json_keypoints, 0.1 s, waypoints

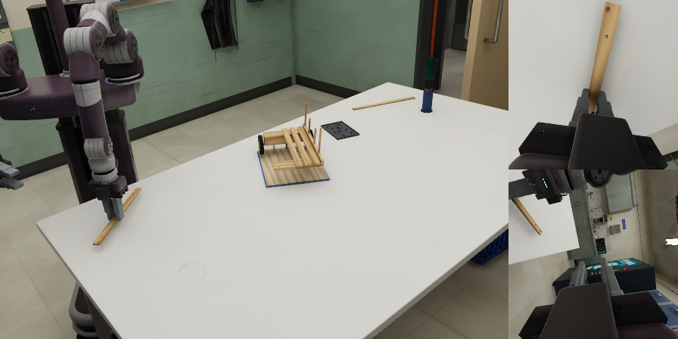R 444 -95 212, 66 75 -1, 1 0 100, 28. L 406 132 33, 1 0 -100, -32 -95 -1, 18. Base. Camera 1669 431 794, -88 9 -47, 14 99 -8
{"right": {"points": [365.2, -185.6, 212.5, 443.8, -95.1, 187.6, 444.1, -94.9, 235.6]}, "left": {"points": [405.1, 131.6, 153.2, 400.2, 113.9, 33.1, 412.2, 150.0, 33.3]}, "base": [0.0, 0.0, 0.000]}

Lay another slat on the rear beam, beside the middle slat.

{"right": {"points": [365.2, -186.4, 212.7, 443.6, -95.8, 187.6, 444.0, -95.6, 235.6]}, "left": {"points": [407.2, 130.2, 161.6, 402.0, 114.2, 41.5, 413.5, 146.7, 41.6]}, "base": [-0.1, -0.6, -0.001]}
